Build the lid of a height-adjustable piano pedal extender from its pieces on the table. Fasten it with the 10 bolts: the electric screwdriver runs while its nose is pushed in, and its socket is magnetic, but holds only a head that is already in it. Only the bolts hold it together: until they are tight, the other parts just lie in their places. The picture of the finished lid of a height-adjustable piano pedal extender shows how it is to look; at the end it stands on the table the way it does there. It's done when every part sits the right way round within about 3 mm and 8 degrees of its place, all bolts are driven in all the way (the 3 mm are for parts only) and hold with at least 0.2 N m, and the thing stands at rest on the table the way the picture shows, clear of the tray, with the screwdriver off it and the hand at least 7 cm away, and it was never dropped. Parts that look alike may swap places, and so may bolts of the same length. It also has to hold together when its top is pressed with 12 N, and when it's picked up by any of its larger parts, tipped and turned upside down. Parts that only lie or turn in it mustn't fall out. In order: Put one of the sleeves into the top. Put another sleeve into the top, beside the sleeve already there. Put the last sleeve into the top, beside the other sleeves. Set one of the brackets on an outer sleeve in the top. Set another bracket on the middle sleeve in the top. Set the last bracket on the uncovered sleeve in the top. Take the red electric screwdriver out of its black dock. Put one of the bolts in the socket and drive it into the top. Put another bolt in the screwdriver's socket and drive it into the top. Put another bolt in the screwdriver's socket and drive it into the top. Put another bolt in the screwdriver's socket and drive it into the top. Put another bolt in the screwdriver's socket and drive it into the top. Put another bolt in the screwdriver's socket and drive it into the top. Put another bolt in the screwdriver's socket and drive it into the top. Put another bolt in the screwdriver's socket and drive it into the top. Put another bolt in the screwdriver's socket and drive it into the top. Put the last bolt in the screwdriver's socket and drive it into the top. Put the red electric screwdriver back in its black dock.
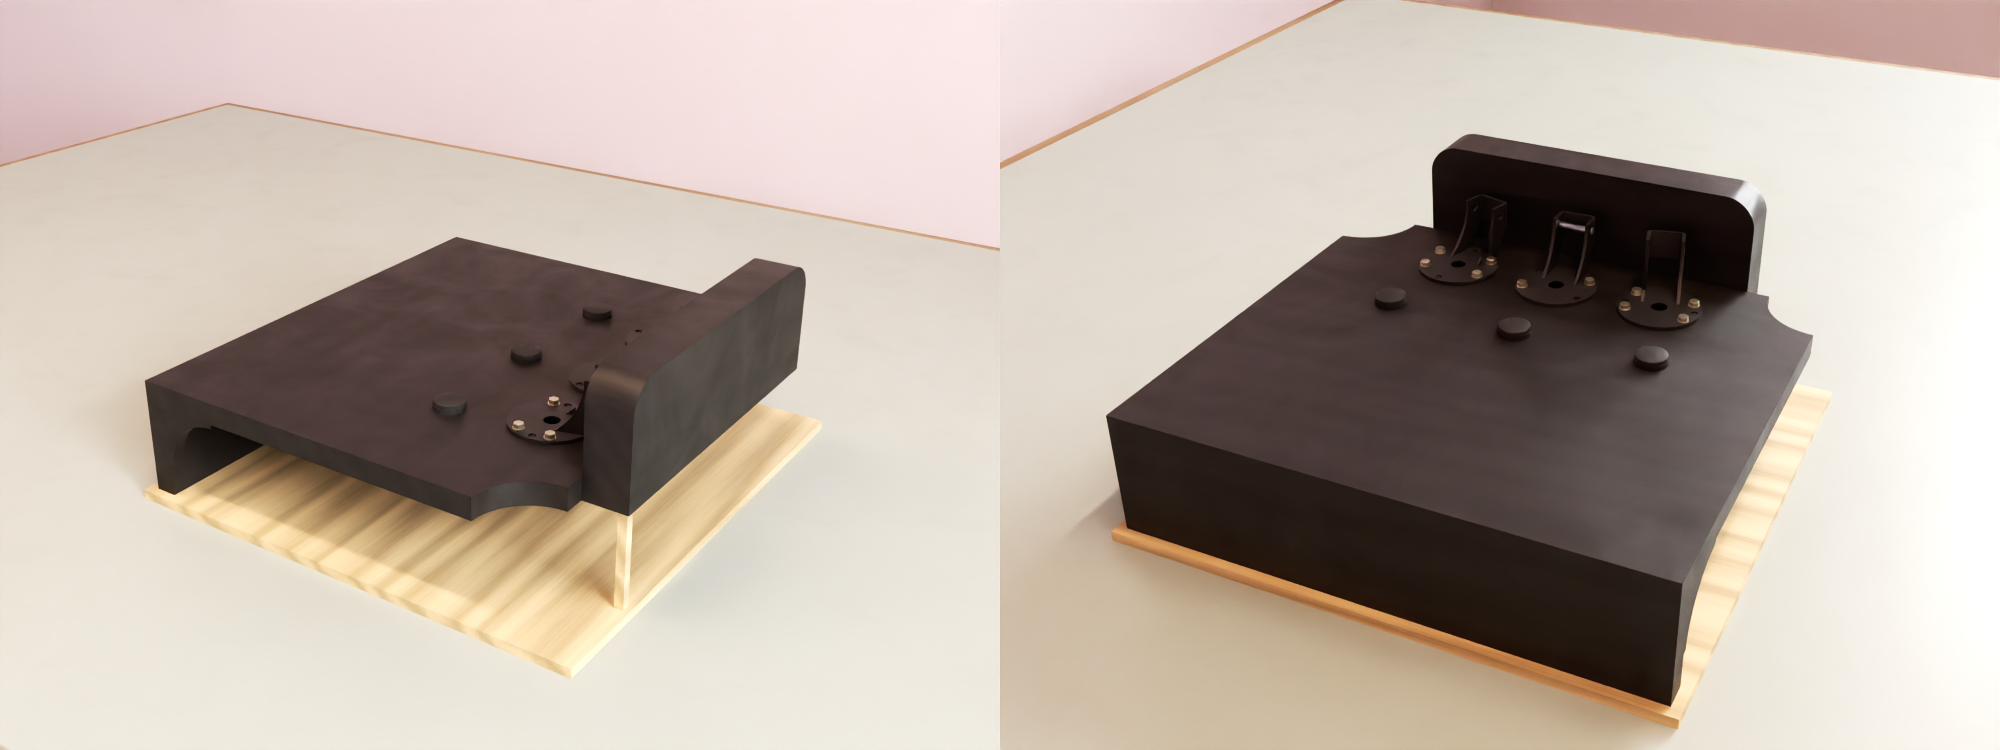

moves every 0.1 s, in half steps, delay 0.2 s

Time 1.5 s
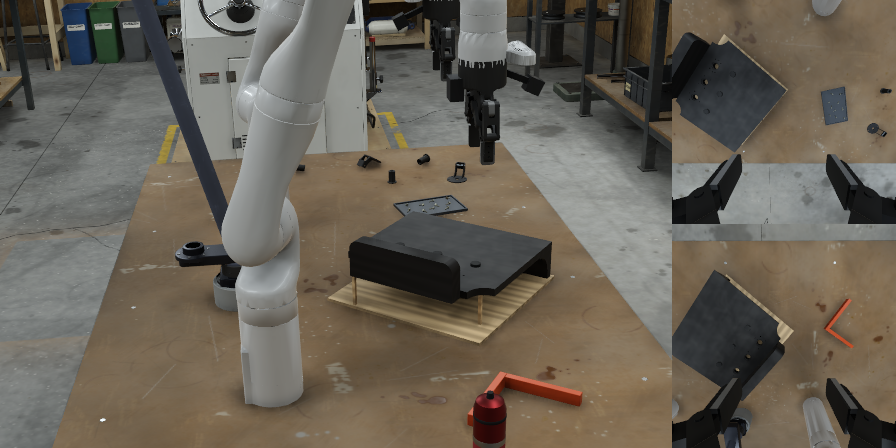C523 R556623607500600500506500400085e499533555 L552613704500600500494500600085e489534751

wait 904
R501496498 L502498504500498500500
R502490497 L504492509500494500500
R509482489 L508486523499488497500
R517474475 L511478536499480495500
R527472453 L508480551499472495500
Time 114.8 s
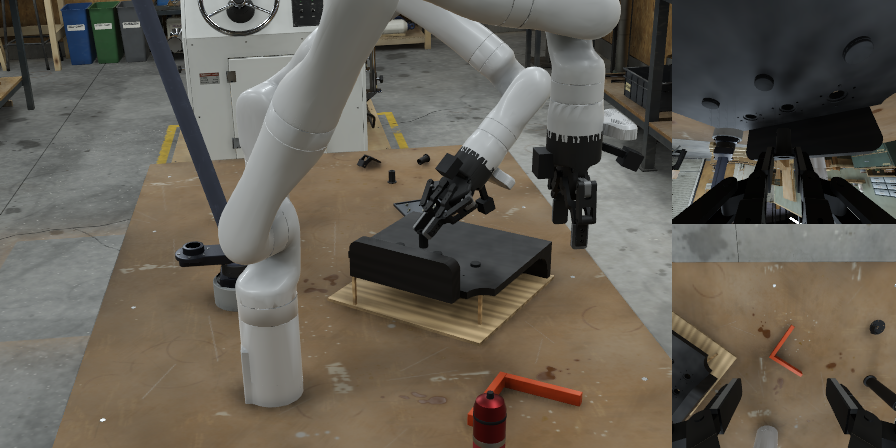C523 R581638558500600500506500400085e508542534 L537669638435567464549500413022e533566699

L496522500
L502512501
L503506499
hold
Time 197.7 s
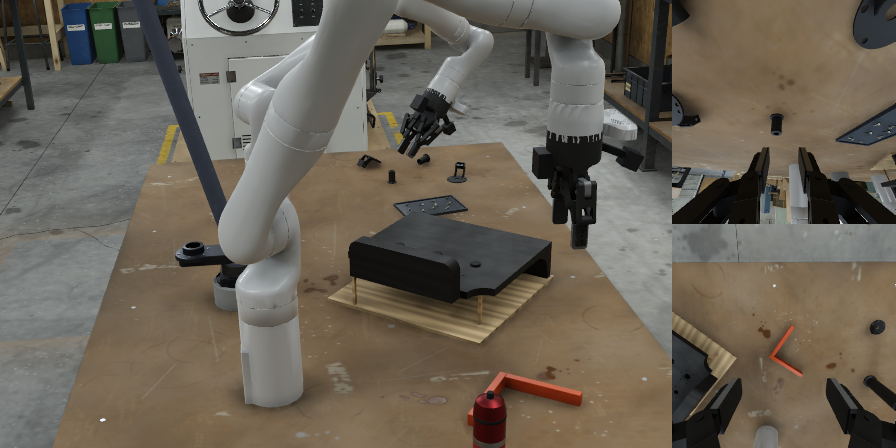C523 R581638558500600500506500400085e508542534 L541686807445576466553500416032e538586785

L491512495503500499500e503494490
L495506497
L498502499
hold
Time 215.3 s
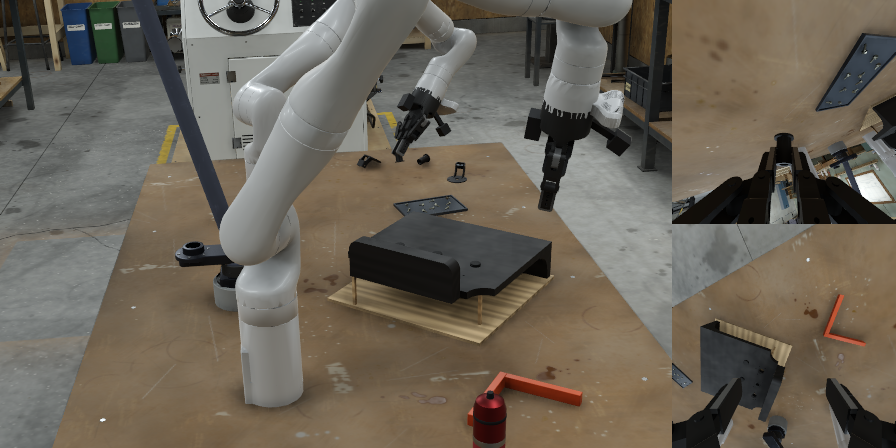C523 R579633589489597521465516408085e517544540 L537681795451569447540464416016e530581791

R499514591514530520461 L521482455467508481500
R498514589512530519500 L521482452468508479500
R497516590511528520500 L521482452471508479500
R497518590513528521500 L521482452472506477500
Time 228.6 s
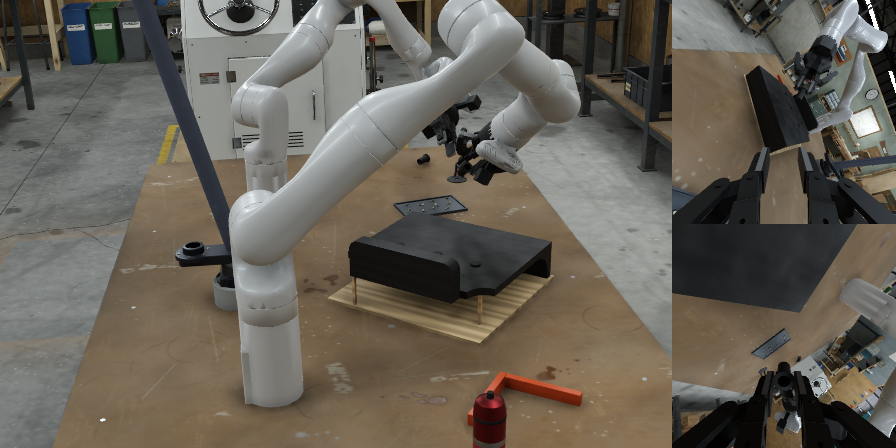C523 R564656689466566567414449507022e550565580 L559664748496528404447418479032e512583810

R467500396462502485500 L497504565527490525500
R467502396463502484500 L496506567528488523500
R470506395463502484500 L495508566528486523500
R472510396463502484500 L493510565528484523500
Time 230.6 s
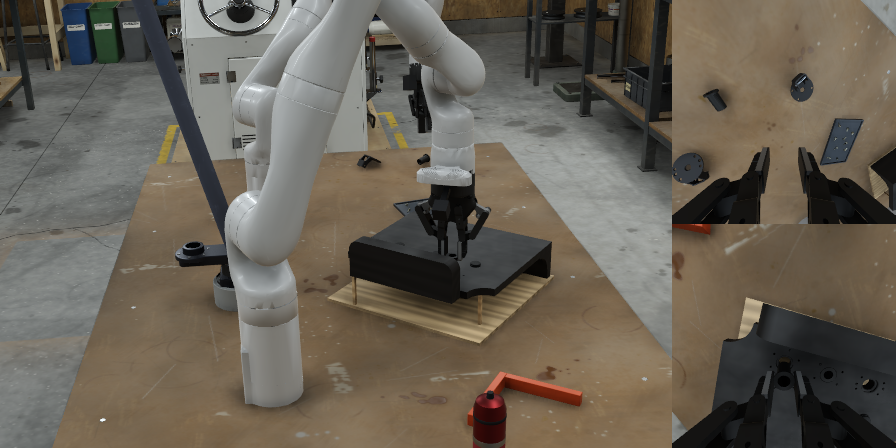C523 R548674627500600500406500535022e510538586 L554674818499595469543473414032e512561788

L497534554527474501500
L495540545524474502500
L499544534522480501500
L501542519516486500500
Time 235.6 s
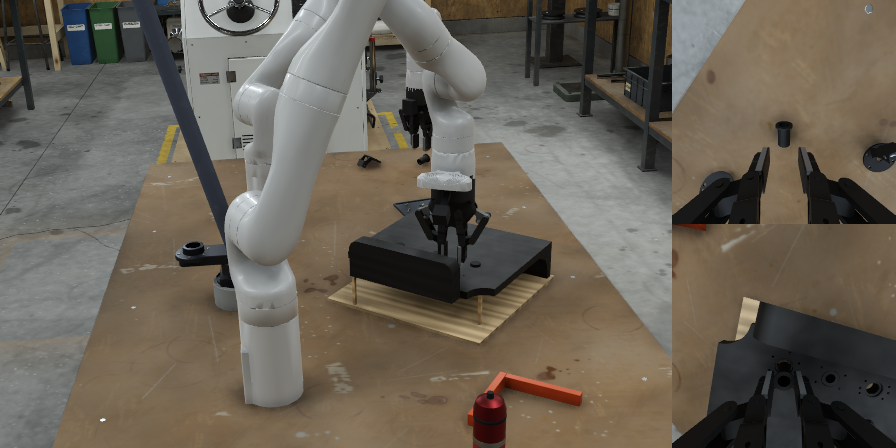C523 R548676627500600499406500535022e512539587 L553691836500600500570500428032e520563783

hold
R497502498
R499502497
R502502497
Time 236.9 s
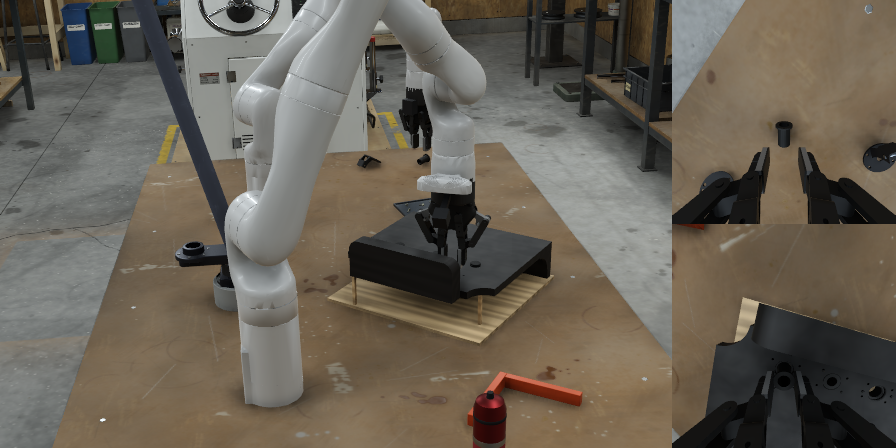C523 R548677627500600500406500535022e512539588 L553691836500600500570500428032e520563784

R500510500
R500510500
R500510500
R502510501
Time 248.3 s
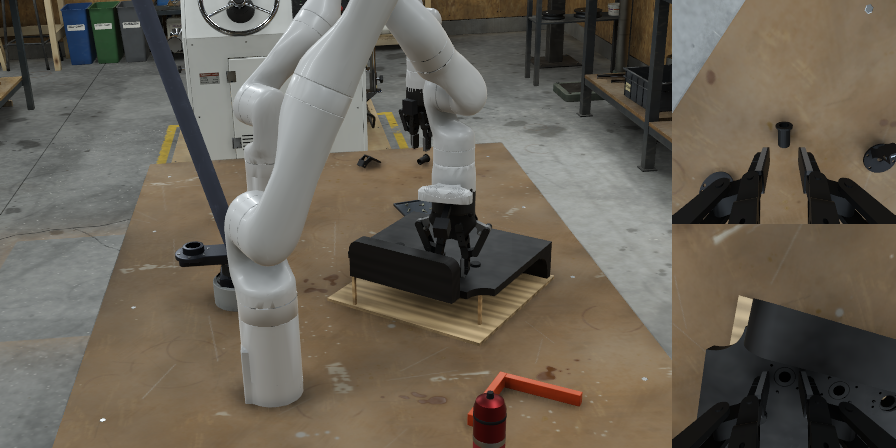C523 R548682627499600499406500535032e515541590 L553692836500600500570500428032e520563784

L500528500
L501528503
L499526502
L499520502
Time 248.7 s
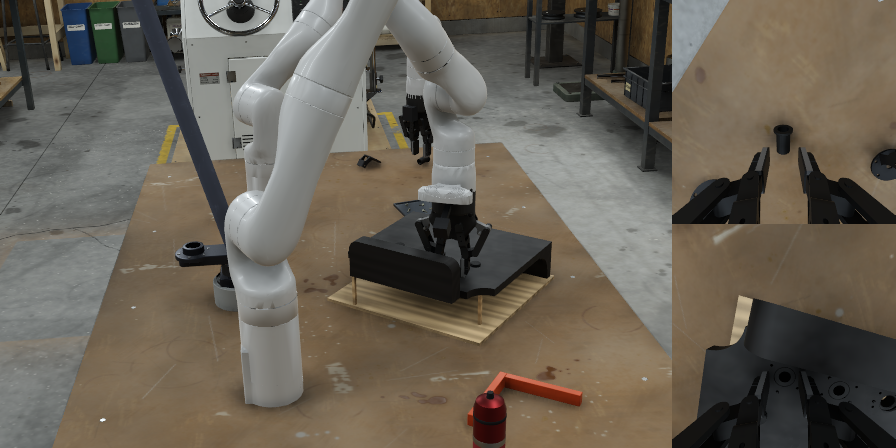C523 R548682627499600499406500535032e515541590 L553696836500600500570500428032e521566785

L499512502
L498508499
hold
hold
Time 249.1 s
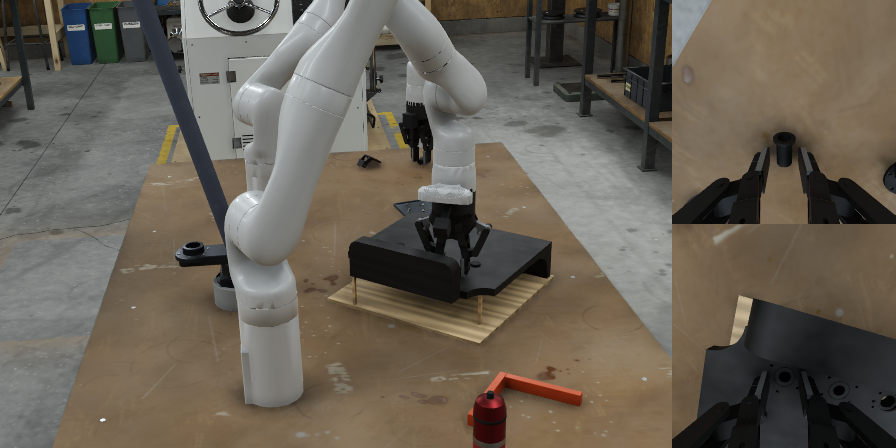C523 R548682627499600499406500535032e515541590 L553701836500600500570500428032e522568787

L500500500500500500468
hold
hold
hold
hold
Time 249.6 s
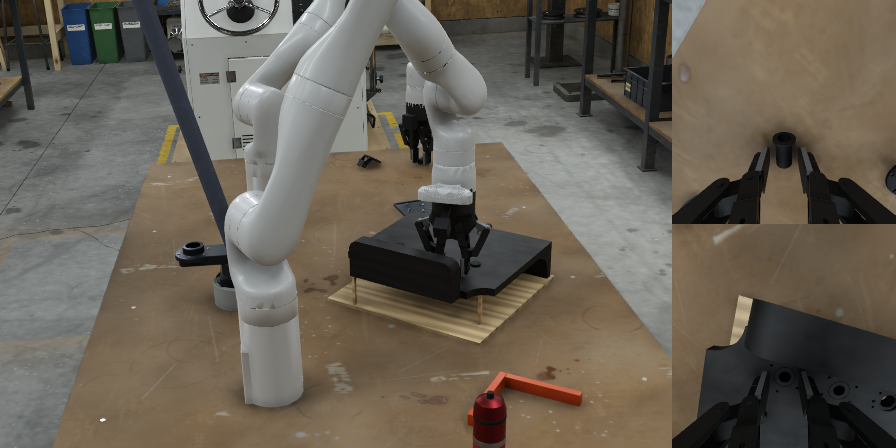C523 R548682627499600499406500535032e515541590 L553701836500600500570500428030e523568787

hold
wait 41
R500494500 L500494500
R500484500 L501486498500502500500
R502466504503500502500 L501470494497506501500
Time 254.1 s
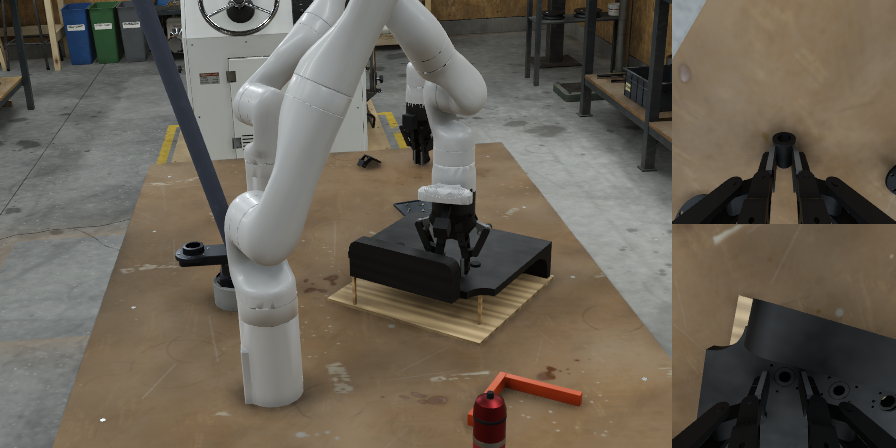C523 R548682627499600499406500535032e515541590 L553701836500600500570500428016e523568787

R503450506508500507500 L500456484495510501500
R506434517515498511500 L498444471495518501500
R504424530520498514500 L496440454490526501500
R508420546525498517500 L493444436487532502500
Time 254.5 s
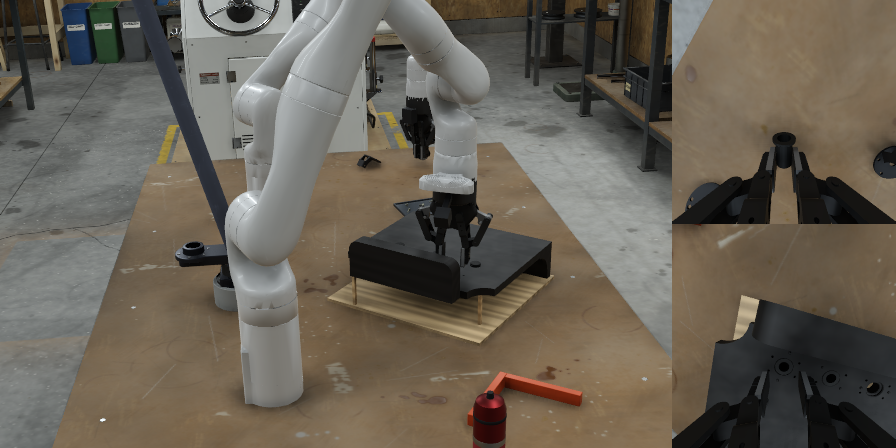C523 R548675627498600502406497535032e513539586 L553696834499600498567499426016e521565785

R509424561529496521500 L492450426487532502500
R510434568533496523500 L495458416486534501500
R509442572533498523506 L496460415486534501500
R511448578533498523500 L493460415485534498500
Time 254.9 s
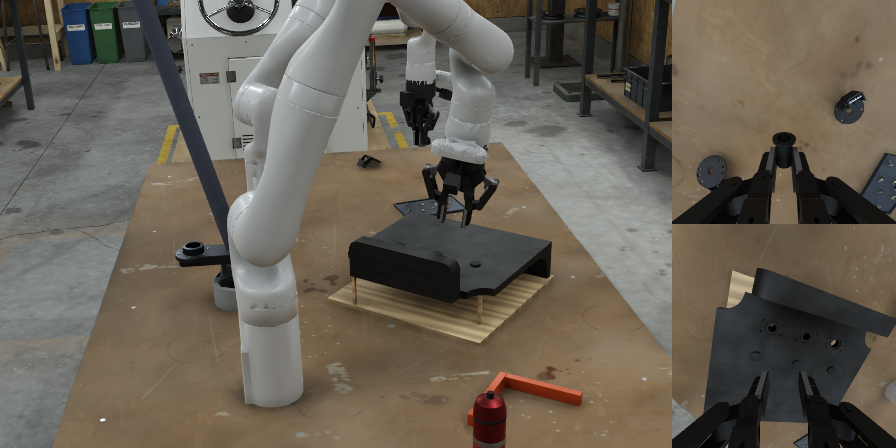C523 R550659636487597519407481531032e512537577 L552684822498600491549494413016e514557780

R509452586533496523500 L493458415485534498500
R505464588534496522500 L492460417485534498500
R502472589534498522500 L492466413484534496500
R497482590534498522500 L494470414484534496500
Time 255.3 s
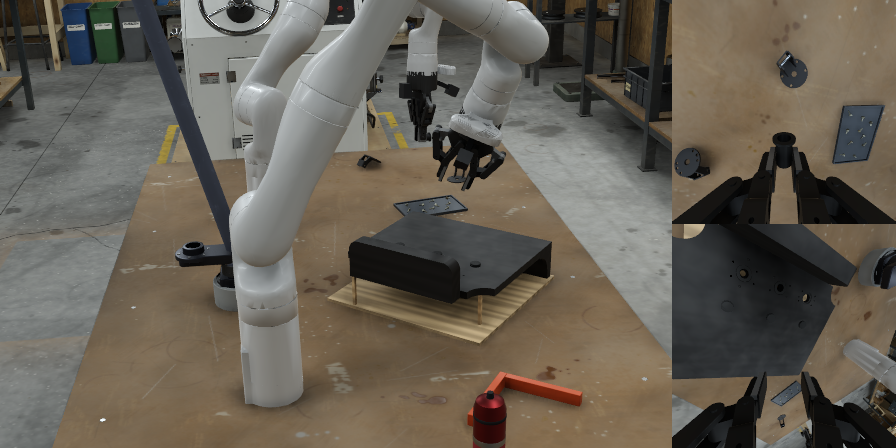C523 R552647653472587540411461522038e522542574 L550675803495598482526484405016e509550774

R490492594532498521500 L496470415484532496500
R485504583529500519500e559548510 L494470414482532495500
R483512571524500514500 L492472413483532493500
R481518554517500510500 L490472412483532493500
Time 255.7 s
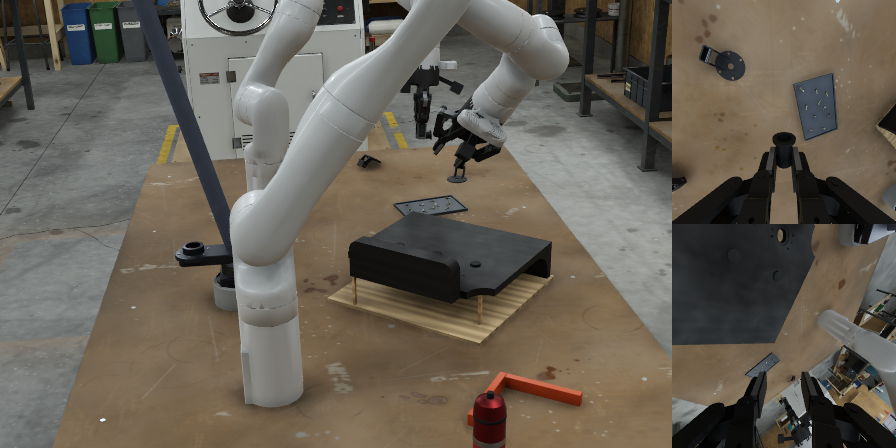C523 R551643672459571557417445509038e535551574 L549668785492596473501473404016e503545769

R479520536510500506500 L492472413484532491500
R485514522 L491476414483532490500
R490510513 L491476414483532490500
R496506507 L491476414483532490500
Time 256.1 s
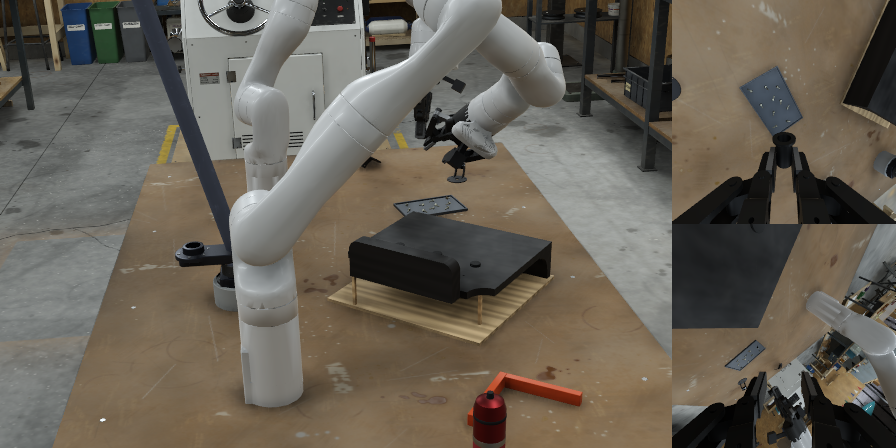C523 R547646684454560565422438502038e543558577 L547662766490593465476463410016e499541765

L493472411483530490500
R499500502 L493474411483530490500
L493476411482530487500
L490480412481530485500
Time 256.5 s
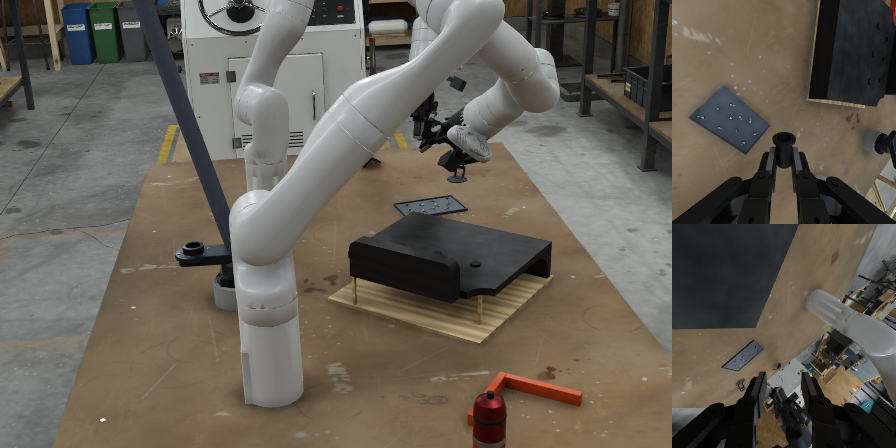C523 R546647686454559566422438501038e544559578 L545656747488589456453456424016e495539762

L487484410481530485500
L487488410481528485500
L488492412483528486500
L491496414483528486500
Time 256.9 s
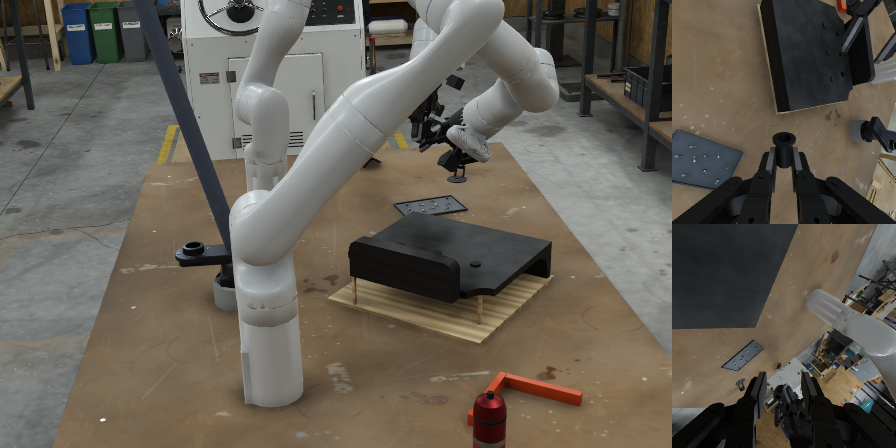C523 R546647686454559566422438501038e544559578 L543652728485584448433453443016e493537759

L491502414481526485500
L492510424483522486500
L491516439486516488500
L491518456491510492500
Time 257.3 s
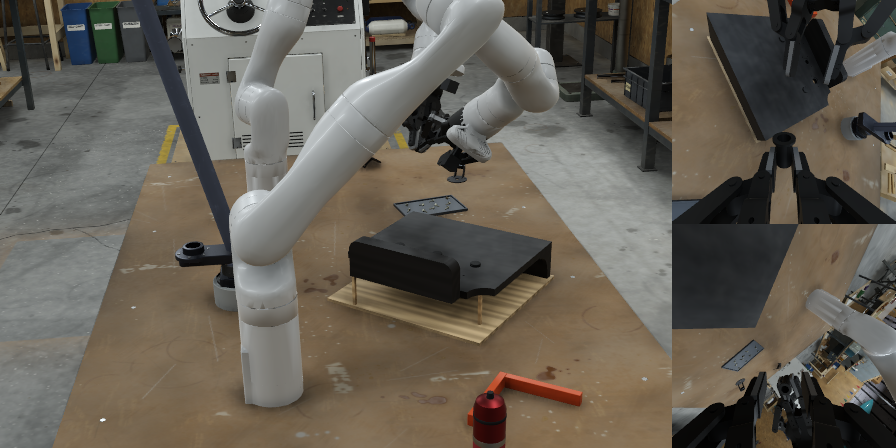C523 R546647686454559566422438501038e544559578 L540651709483579441418455464016e494537758

L494518471496506495500
L496514484
hold
L498502499
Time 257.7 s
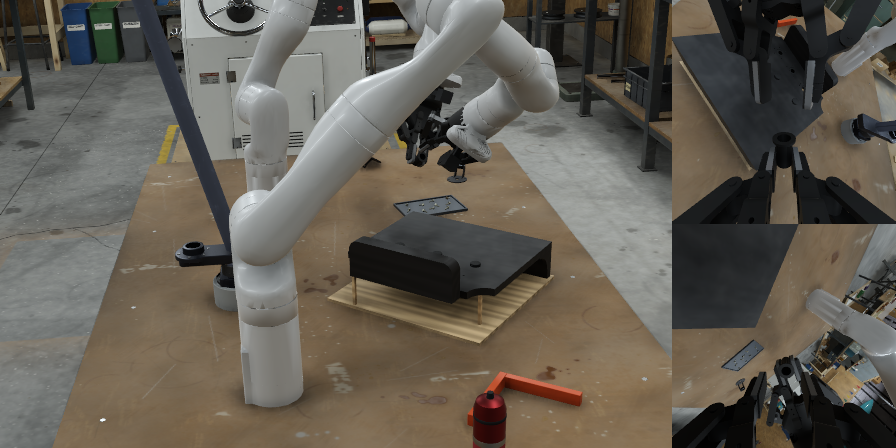C523 R546647686454559566422438501038e544559578 L538655699482576437412458476016e498539759

hold
L500500500
hold
hold
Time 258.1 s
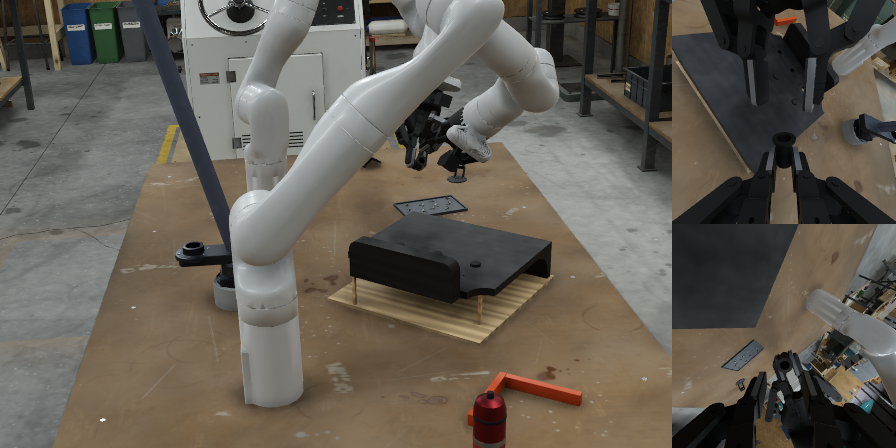C523 R546647686454559566422438501038e544559578 L538656698482576437412459476016e499539759

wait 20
R499502502
R497504505
R491506511
R487510515 L500500500498500499500
R485514519502500501500
R486518520
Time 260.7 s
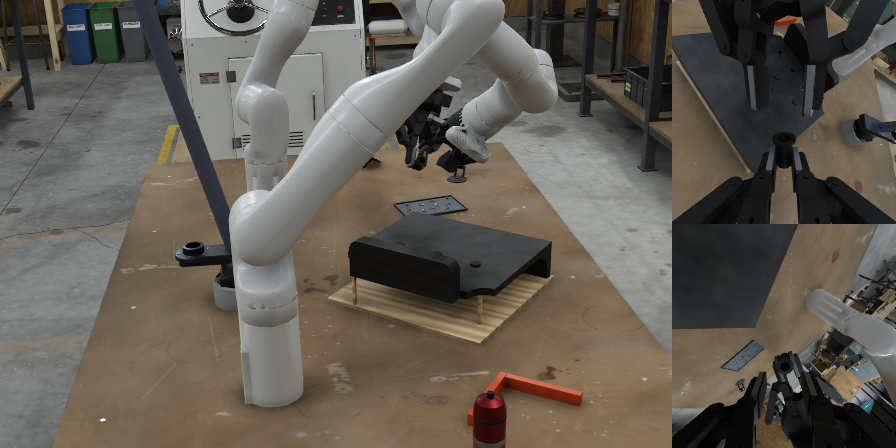C523 R545648687454559566422438502038e544559578 L538656698482576437412459476016e499539759

R488516516
R489510512
R493506508
R497504505
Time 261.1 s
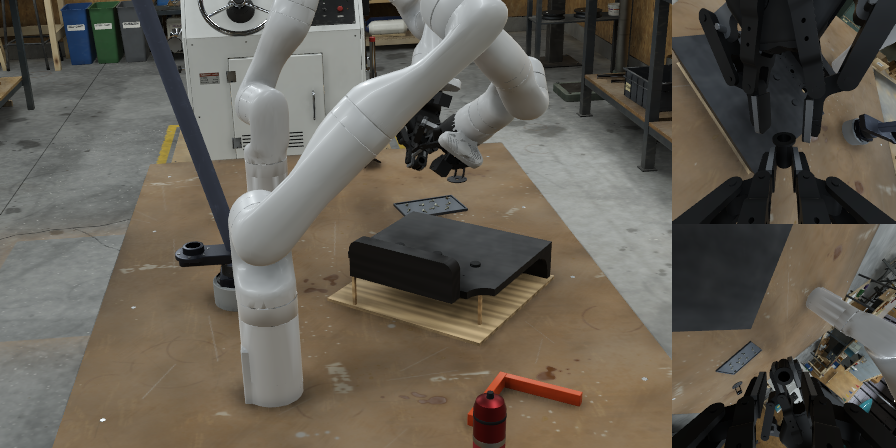C523 R542651691454559566422437501038e546561581 L538656698482575437412459476016e499539760

hold
hold
R502500501500500500462
hold
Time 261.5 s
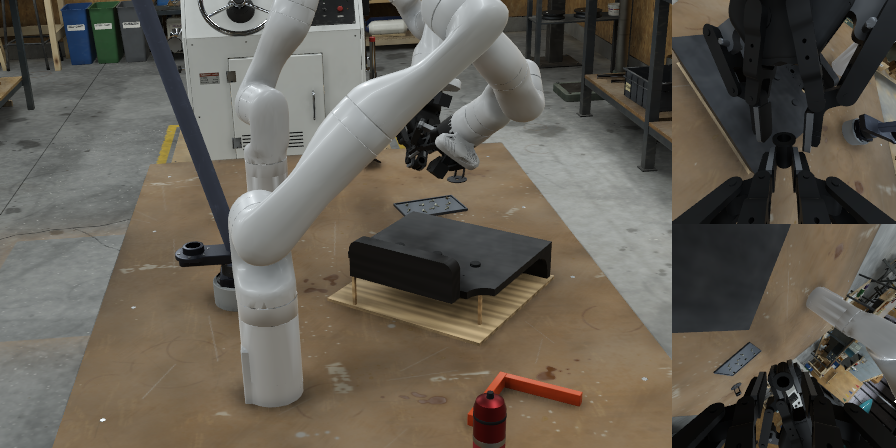C523 R541652692454559566422437501038e546562582 L538656698482575437412459476016e499539760

R500500500
hold
hold
hold
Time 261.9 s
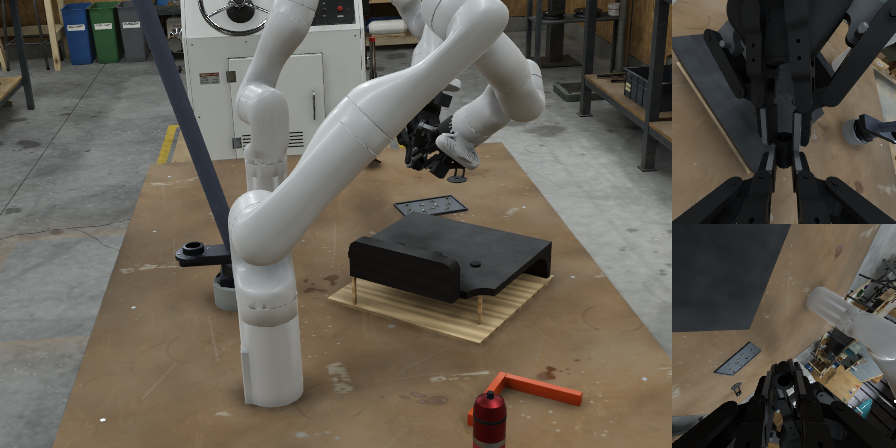C523 R542652692454559566422437501022e546562582 L538656698482575437412459476016e499539759

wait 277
L500500500500500500516
hold
hold
hold
L500500500
hold
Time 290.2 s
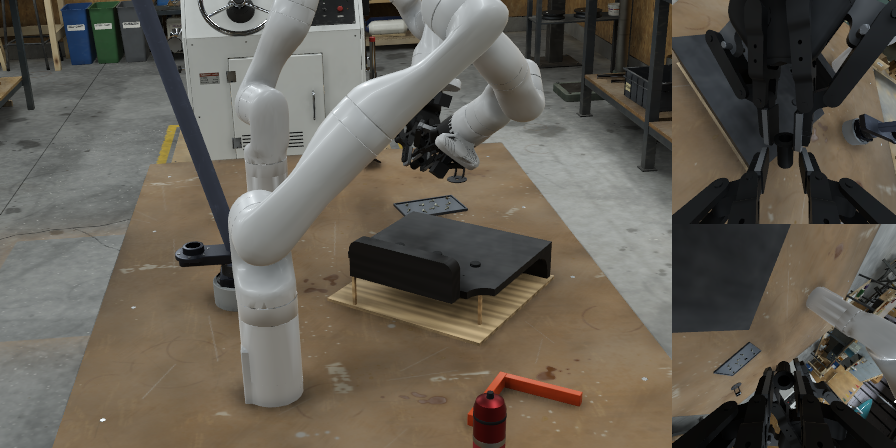C523 R541652692454559566422437501022e546562582 L538656698482576437412459476032e499539760

L500498500
L500494504
L502488513
L505478528502496504500
R501500498 L505468544505492507500
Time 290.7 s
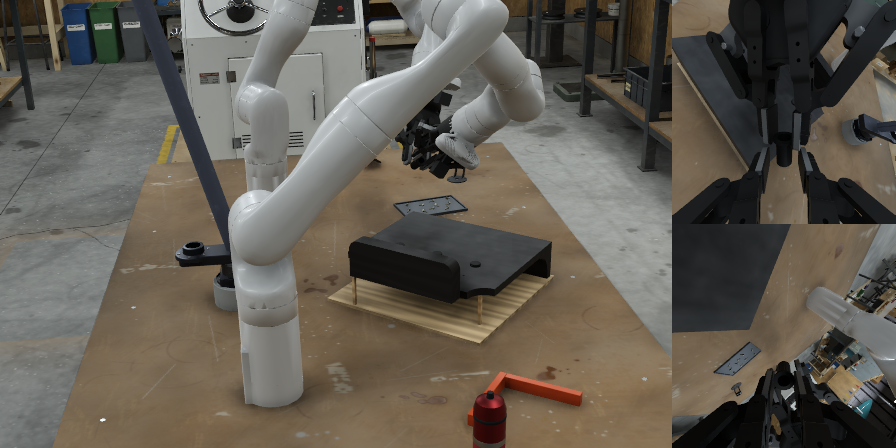C523 R541652692454559566422437501022e546562582 L538655699482576437412459476032e498539759

R503496495 L505468565507488511500
R506492490498500499500 L502476582510482515500
R508486477493500496500 L499488591513478521500
R509480464488500493500 L497496595514476524500
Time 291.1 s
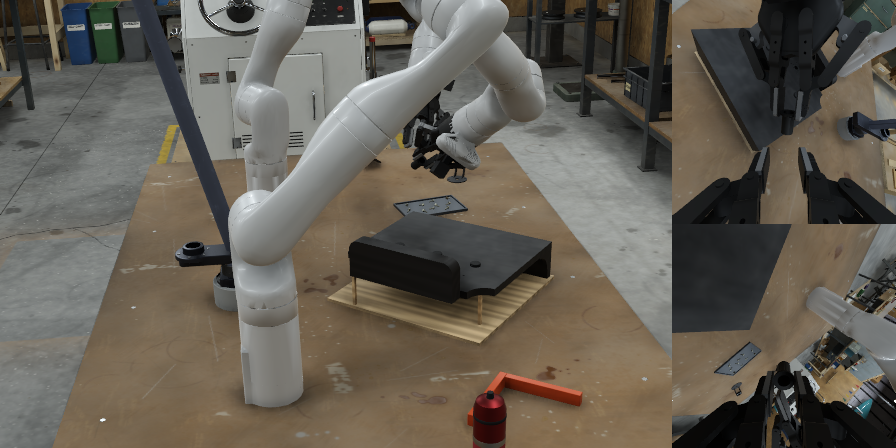C523 R542652691454559566422437501022e546562581 L539649710482577439417455468032e493537759

R504480449482502487500 L494504596517474523500
R493486439476502486500 L495508598517474523534
R481496432470500483500 L496512597515474522500
R477506427468500479500 L496516599516472521500
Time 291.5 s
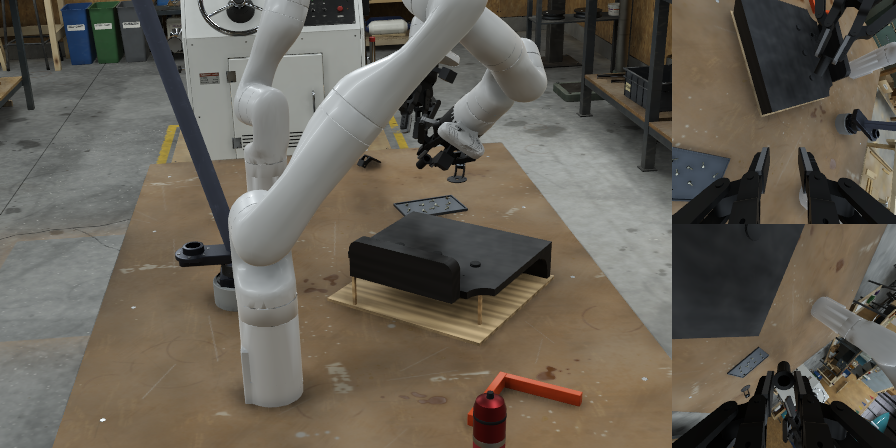C523 R543648682458568560418443508022e539554579 L538648730481581444432448448032e492537761

R469512429468502479500 L495520601518472522500
R465516436470502480500 L494522600518474522500
R460524440468502479500 L488524597517472519500
R458530441468502479500 L486524598517472519500
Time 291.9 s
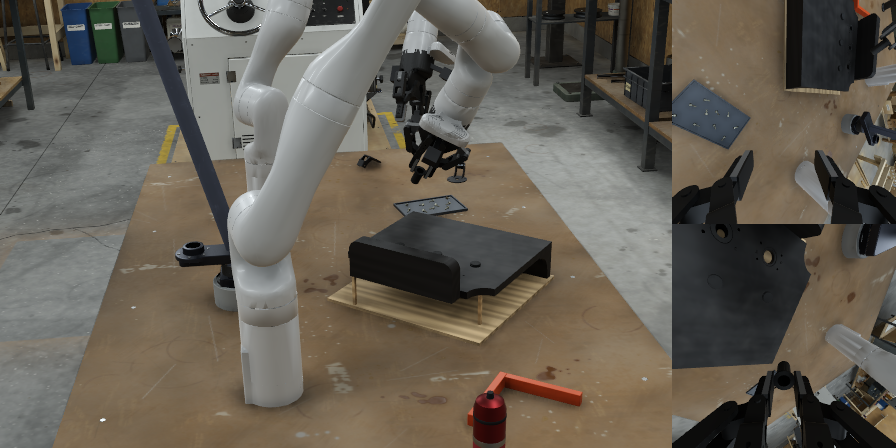C523 R537649667469584544412457520022e521542580 L538651751479584449453446430066e494539765

R456534445468502479500 L487526599517472519500
R460538449468502479500 L491526596518472517500
R461542455471502479500 L494526596518472517500
R465546460472502480500 L493526593518472517500
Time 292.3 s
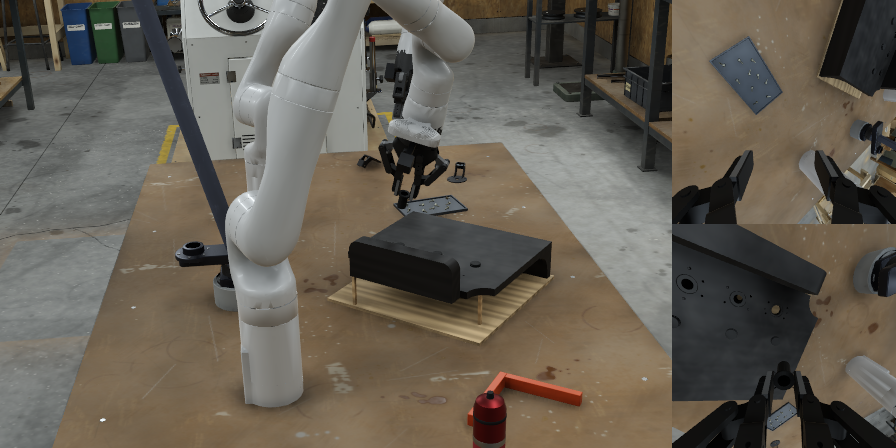C523 R529656655483596524408476529022e506536582 L535656772478586455477450416066e498543771

R471550470476502482500 L492526595519472515500
R480550479478502485500 L493524597519472515500
R487544486485502489500 L490528598519470515500
R495536493492500493500 L488532594518470513500
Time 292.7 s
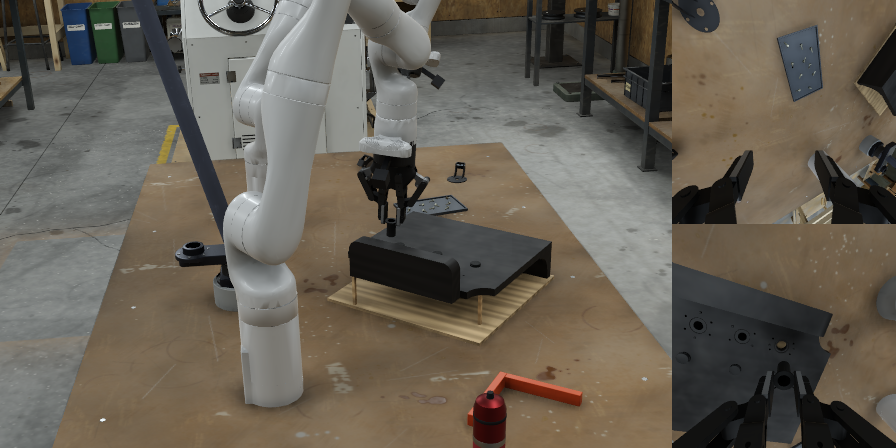C523 R522666648496600506406494534022e499534588 L534661792476589461501461408066e503548777

R498526496 L488536594518470513500
R498516499498500499500 L488538594518470513500
R501508503 L489538593518470513500
R502506501 L487538592519470511500
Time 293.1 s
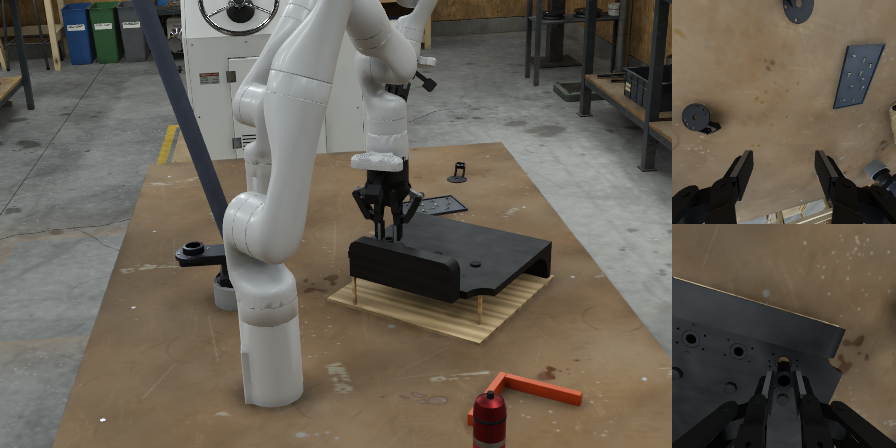C523 R521673646500600500406500535022e500536595 L532668813475591467526474407066e508556785

L488542590519470511500
L485548586519470511500
L484552572518472508500
L484550556515476506500
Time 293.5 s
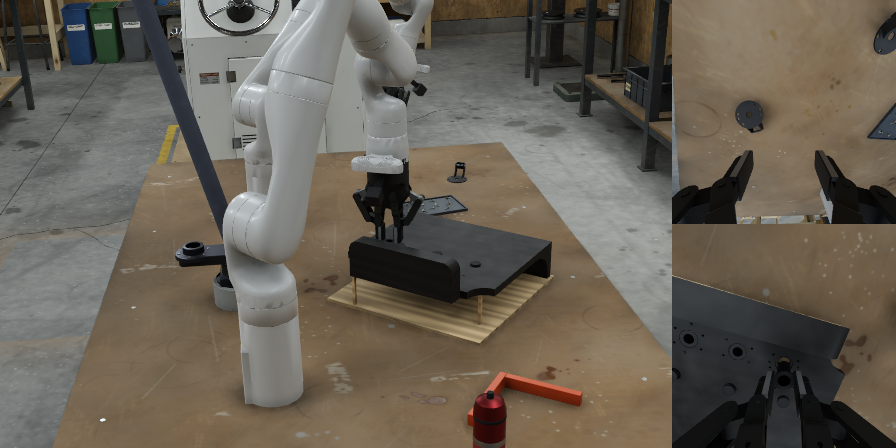C523 R521674646500600500406500535022e501537596 L529677833474593474548489413066e513565793

L485544535511484504500
L487540515508490502500
L492530502
L496522495
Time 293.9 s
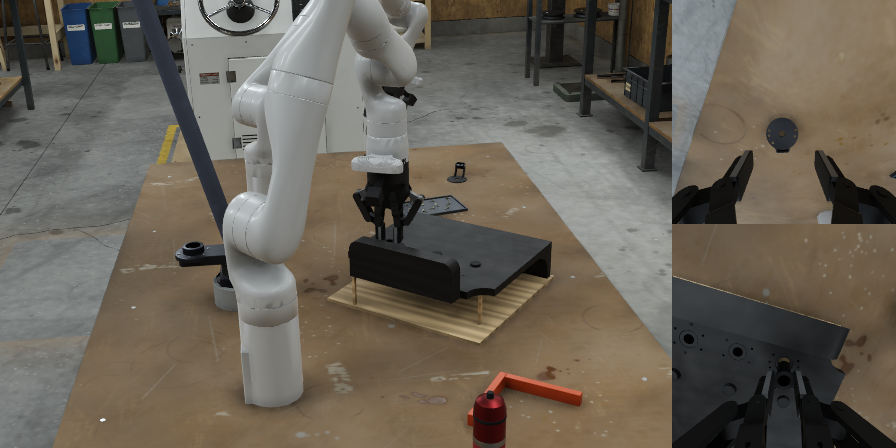C523 R521674646500600500406500535022e501537596 L526687843473594478562499421066e516574799

L499512495
hold
L499500497
L500500500
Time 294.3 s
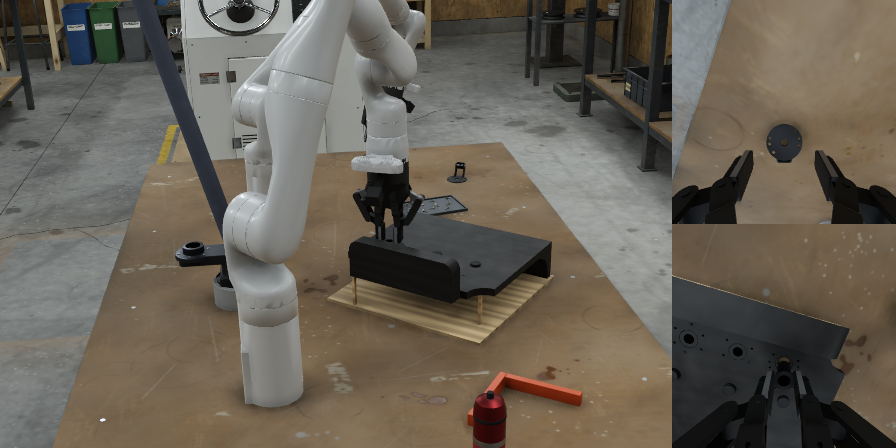C523 R521674646500600500406500535022e501537596 L524691842473594479563500422066e516575800

hold
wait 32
R500502500
R500504500
R500506500
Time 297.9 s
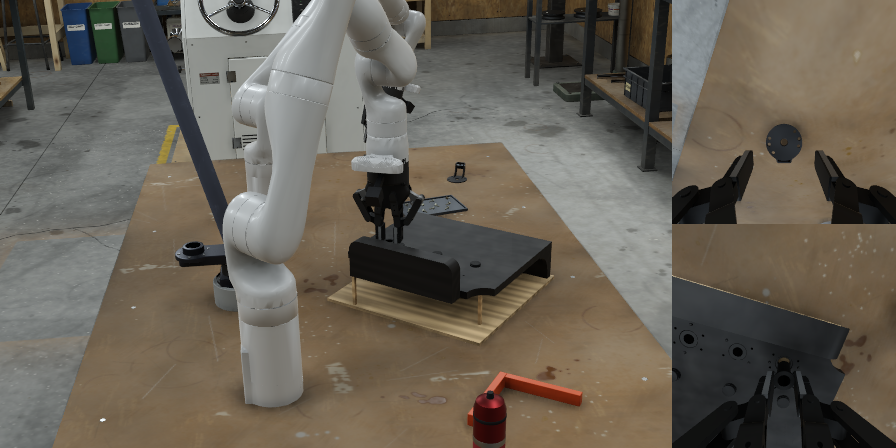C523 R521674646500600500406500535022e501537596 L524691842473594479563500422066e516574799

R501508498
R501508498
R500506500
R502504501
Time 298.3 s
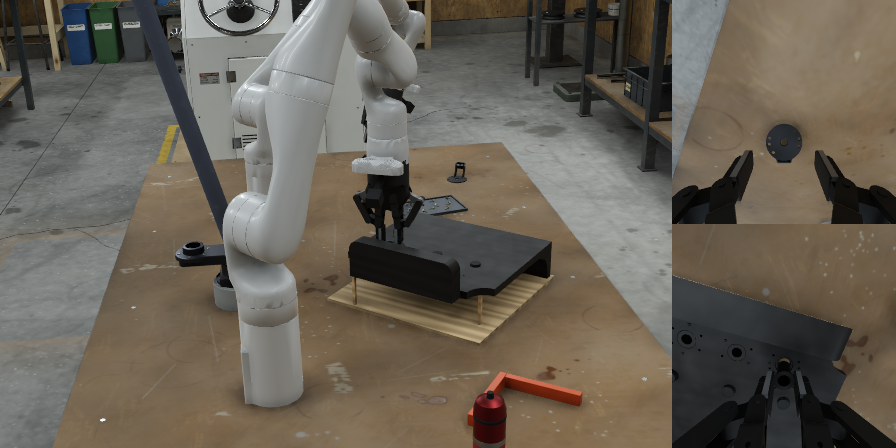C523 R521675646500600500406500535022e501537597 L524691842473594479563500422066e516574799

hold
R499502502
R496502502
R497504501
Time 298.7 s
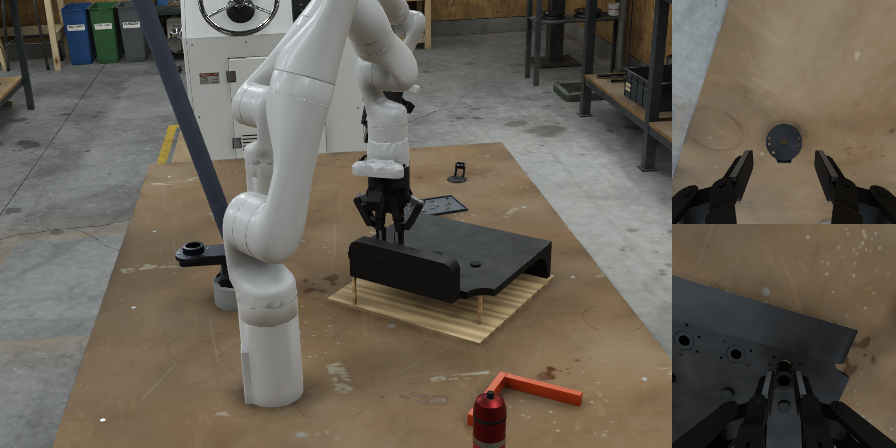C523 R522676646500600500406500535022e502537597 L524691842473594479563500422066e516574799

R497502498
R499502497
R503500499
R503502499
